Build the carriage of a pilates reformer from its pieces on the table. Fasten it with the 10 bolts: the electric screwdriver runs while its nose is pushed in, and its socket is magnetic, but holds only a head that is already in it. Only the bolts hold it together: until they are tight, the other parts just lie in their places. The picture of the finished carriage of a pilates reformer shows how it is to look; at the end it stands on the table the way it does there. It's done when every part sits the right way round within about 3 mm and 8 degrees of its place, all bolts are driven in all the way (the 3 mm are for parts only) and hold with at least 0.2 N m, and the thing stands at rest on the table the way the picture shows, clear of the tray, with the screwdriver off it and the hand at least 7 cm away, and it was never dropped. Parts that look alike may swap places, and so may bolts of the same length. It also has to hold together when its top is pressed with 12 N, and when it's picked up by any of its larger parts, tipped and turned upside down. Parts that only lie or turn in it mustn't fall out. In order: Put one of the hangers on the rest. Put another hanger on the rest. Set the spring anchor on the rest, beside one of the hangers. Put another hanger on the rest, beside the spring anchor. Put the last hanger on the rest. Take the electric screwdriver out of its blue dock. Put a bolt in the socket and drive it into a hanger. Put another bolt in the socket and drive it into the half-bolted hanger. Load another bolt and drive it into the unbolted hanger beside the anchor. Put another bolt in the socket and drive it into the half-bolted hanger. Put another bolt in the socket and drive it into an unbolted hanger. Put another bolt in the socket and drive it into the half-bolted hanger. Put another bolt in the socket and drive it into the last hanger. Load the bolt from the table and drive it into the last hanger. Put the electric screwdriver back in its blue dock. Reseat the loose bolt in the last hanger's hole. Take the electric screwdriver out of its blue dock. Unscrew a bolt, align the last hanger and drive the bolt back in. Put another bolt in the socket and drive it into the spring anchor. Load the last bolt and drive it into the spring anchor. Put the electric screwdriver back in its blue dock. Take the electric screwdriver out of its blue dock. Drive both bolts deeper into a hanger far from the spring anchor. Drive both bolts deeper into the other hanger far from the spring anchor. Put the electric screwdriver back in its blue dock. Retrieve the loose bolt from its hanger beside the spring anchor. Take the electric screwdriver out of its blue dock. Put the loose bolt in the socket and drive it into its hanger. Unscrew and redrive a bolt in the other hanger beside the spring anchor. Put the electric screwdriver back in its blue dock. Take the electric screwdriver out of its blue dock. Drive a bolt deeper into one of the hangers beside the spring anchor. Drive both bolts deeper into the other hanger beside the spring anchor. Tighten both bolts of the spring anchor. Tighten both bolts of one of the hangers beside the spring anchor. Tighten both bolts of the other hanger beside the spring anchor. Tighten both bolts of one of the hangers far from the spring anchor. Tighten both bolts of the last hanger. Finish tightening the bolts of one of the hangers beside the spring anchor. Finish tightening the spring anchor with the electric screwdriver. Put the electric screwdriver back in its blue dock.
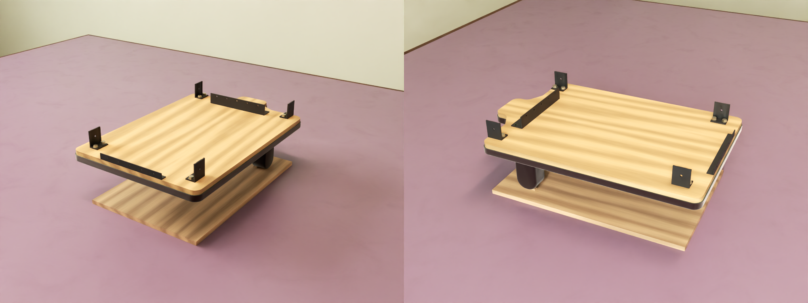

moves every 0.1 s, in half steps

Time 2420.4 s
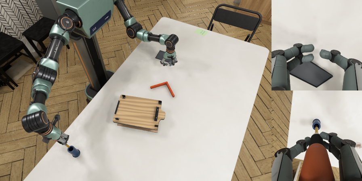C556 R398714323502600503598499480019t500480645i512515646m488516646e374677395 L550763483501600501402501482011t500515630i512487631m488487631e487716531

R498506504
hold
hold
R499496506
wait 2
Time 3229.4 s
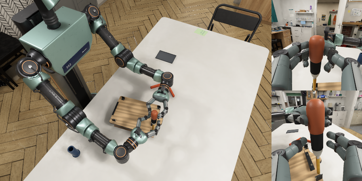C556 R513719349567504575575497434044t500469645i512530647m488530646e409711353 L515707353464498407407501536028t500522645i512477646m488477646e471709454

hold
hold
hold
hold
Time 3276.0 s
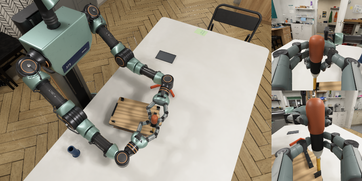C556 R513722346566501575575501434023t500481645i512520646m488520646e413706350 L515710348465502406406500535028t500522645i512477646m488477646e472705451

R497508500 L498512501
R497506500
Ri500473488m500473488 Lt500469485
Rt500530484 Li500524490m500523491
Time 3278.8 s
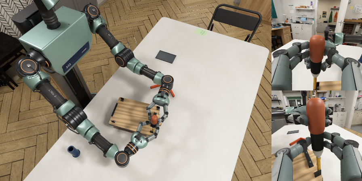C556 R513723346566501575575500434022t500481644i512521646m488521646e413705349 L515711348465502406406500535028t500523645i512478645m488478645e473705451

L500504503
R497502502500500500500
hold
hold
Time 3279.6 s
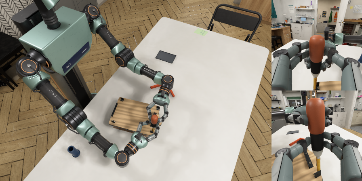C556 R513722346566501575575500434022t500481645i512520646m488520646e412706350 L515710348465502406406500535028t500522645i512478645m488478646e472705451

R496494501
hold
hold
Lm500524491
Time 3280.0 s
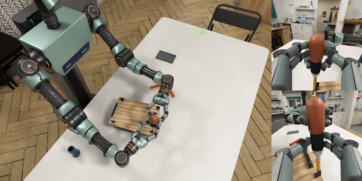C556 R513722345566501575575501434022t500481645i512520646m488520646e412706350 L515710348465503406406499535028t500522645i512478645m488478646e472705451

hold
hold
hold
hold
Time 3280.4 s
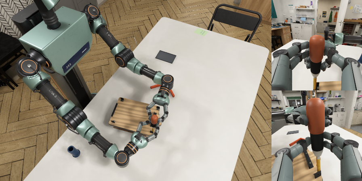C556 R513722345566501575575501434022t500481645i512520646m488520646e412706350 L515710348465503406406499535028t500522645i512478645m488478646e472705451

R497498502 Lt500468484
R497500502 L497502502
R497504502 L497506502
R497508502 L497510502
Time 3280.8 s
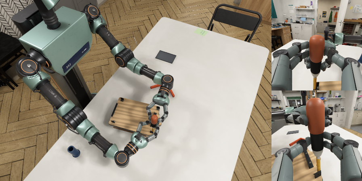C556 R513722345566500575575500434022t500481645i512520646m488520646e412706350 L515710348465502406406500535028t500522645i512478645m488478646e472705451

R498508504
L500506503
Ri500472487
hold
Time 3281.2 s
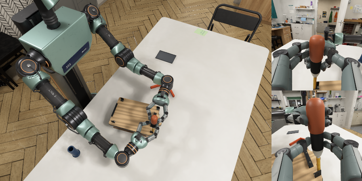C556 R513723345566500575575500434022t500481645i512520646m488520646e413705349 L515711348465502406406500535028t500522645i512478645m488478646e472705451

hold
hold
hold
R498502501 L498502501
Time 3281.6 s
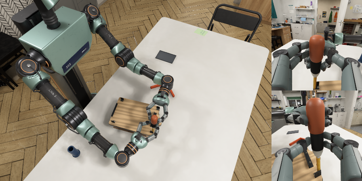C556 R513723345566500575575500434022t500481645i512520646m488520646e413705349 L515711348465502406406500535028t500522645i512478645m488478646e473705451

R498498501 L498496501
R498494501 L498494501
R497492502m500473488 L498492501
R497492502i500473488
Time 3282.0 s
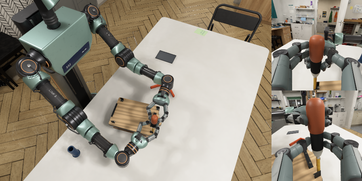C556 R513722345566500575575500434022t500481645i512520646m488520646e412706349 L515710348465503406406499535028t500522645i512478645m488478646e472705451

hold
hold
hold
hold
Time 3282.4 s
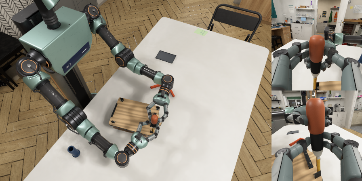C556 R513722345566501575575501434022t500481645i512520646m488520646e412706350 L515710348465503406406499535028t500522645i512478645m488478646e472705451

hold
hold
Rt500519492i500483494m500483494
Rt500503499i500497499m500497499 L498496504
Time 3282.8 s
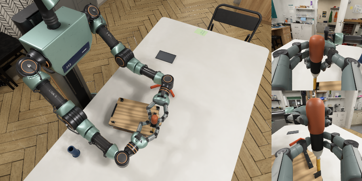C556 R513722345566501575575501434023t500481645i512520646m488520646e412706350 L515710348465503406406499535028t500522645i512478645m488478646e472705451

R497494502t500499500i500501500m500501500
Rt500498500i500502500m500502500 L497496502
Rt500497500i500503500m500503500
Rt500494500i500506500m500506500
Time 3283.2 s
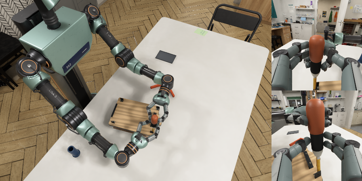C556 R513721345566501575575501434029t500477645i512523646m488523646e412706350 L515710348465503406406499535028t500522645i512477645m488477646e472705451

Rt500492500i500507500m500508500
Rm500505500
Rm500503500
hold
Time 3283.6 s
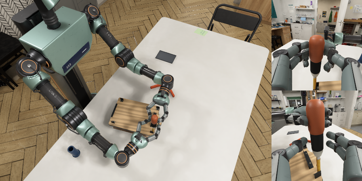C556 R513721345566501575575501434043t500470645i512529647m488529646e412706349 L515710348465503406406499535028t500522645i512477646m488477646e472705451

hold
L498496504
L498494504
R496496505
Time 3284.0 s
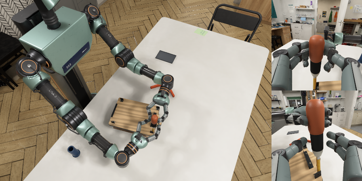C556 R513721345566501575575501434043t500469645i512530647m488530646e412706349 L515710348465503406406499535028t500522645i512477646m488477646e472706451

R496494505
L497492502
R497494502
R497494502 L497490502
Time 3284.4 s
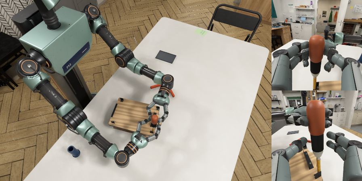C556 R513721345566501575575501434043t500469645i512530647m488530646e412707350 L515709348465503406406499535028t500522645i512477646m488477646e472706451

R497492502 L495488504
R496490505 L495486504
R496490505 L495488504
R495492504 L498490504
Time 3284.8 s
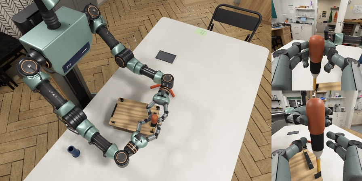C556 R513720345566501575575501434043t500469645i512530647m488530646e412707350 L515708348465503406406500535028t500522645i512477646m488477646e472706451

R497492502 L498494504
R497492502 L500492503
R498490504 L497492502
L497492502
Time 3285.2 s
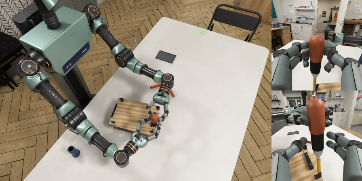C556 R513719345566501575575501434043t500469645i512530647m488530646e411707350 L515707348465503406406499535028t500522645i512477646m488477646e472706451

Lm500525490
hold
hold
hold
L498496504
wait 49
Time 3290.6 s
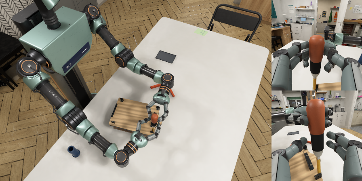C556 R513718345566501575575501434043t500469645i512530647m488530646e411707350 L515707348465503406406499535028t500522645i512477646m488477646e472706451

R497500502 L498498504
R500502503 L500502503
R500502503497500500500 L500504503
R500500503
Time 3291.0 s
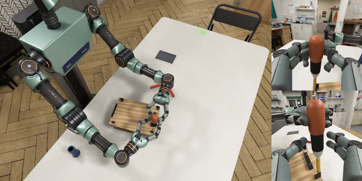C556 R513719345566501575575500434043t500469645i512530647m488530646e412707350 L515708348465503406406499535028t500522645i512477646m488477646e472705451

R497502502 L497500502
R497502502 L497500502
R497502502 L497502502
R498502504t500503500i500497500m500497500 L498502504
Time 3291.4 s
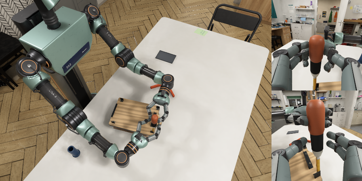C556 R513720345566501575575500434043t500469645i512530647m488530646e412706350 L515709348465503406406499535028t500522645i512477646m488477646e472705451

R498502504t500504500i500495500m500496500 L498502504
R498500504t500504500m500495500 L498500504
Rt500504500i500495500m500496500
Rt500504500i500495500m500496500
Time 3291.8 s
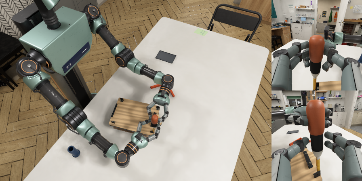C556 R513721345566501575575500434033t500474645i512524647m488525646e412706350 L515710348465503406406499535028t500522645i512477646m488477646e473705451

Rt500504500i500495500m500496500
Rt500504500i500495500m500496500
Rt500504500i500499500m500496500
Rt500501500m500496500 Li500524491
Rt500510497i500491497m500492498 L497496502
Rt500522490i500480493m500483494
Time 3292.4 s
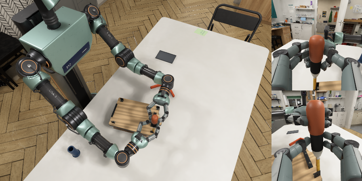C556 R513721345566501575575500434025t500479645i512521646m488521647e412706350 L515710348465503406406499535028t500522645i512477646m488477646e472705451

Rt500533483i500472488m500474489
Rt500531483
Rt500531483i500473488m500474489
hold
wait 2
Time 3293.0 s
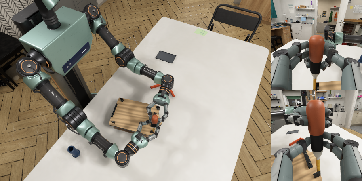C556 R513721345566501575575500434023t500481644i512520646m488520646e412706350 L515710348465503406406499535028t500522645i512477646m488477646e472705451

hold
hold
hold
hold
hold
hold
hold
Rt500531484
hold
hold
hold
hold
Rm500474488
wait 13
